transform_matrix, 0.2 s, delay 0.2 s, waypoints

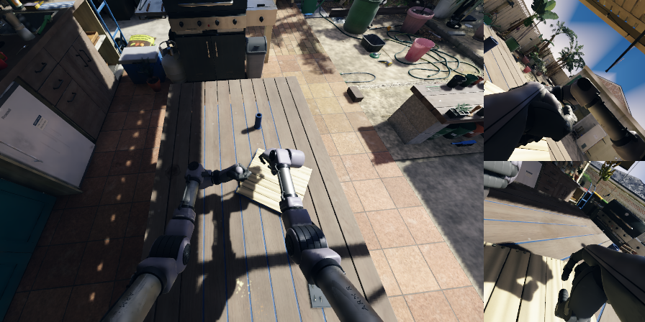R 654 -130 819, 0 0 -100, 81 58 0, 5, tips 16 32 108, 22 61 110, 5 44 74, -11 40 66, -27 38 59. L 512 -39 956, -56 -82 10, -83 56 -8, 0, tips 35 -62 103, 21 -36 70, 5 -35 69, -11 -32 63, -26 -32 57. Base. Head 0 60. Camera 227 0 1605, 50 0 -87, 0 -100 0
right matrix: -0.584 0.812 0.001 0.654 0.812 0.584 0.002 -0.130 0.001 0.002 -1.000 0.819; gripper: 0.005; thumb: 0.016 0.032 0.108; index: 0.022 0.061 0.110; middle: 0.005 0.044 0.074; ring: -0.011 0.040 0.066; little: -0.027 0.038 0.059
left matrix: -0.009 -0.828 -0.561 0.512 0.123 0.556 -0.822 -0.039 0.992 -0.077 0.097 0.956; gripper: 0.000; thumb: 0.035 -0.062 0.103; index: 0.021 -0.036 0.070; middle: 0.005 -0.035 0.069; ring: -0.011 -0.032 0.063; little: -0.026 -0.032 0.057
base: 0.000 0.000 0.000
head: -0.002 1.048

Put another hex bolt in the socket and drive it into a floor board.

right matrix: -0.583 0.812 0.000 0.654 0.812 0.583 0.012 -0.130 0.009 0.007 -1.000 0.819; gripper: 0.006; thumb: 0.015 0.032 0.108; index: 0.022 0.060 0.109; ring: -0.011 0.040 0.065
left matrix: -0.001 -0.828 -0.560 0.511 0.127 0.556 -0.822 -0.038 0.992 -0.073 0.105 0.953; thumb: 0.035 -0.064 0.103; index: 0.020 -0.044 0.056; middle: 0.008 -0.043 0.058; ring: -0.010 -0.045 0.055; little: -0.026 -0.041 0.048
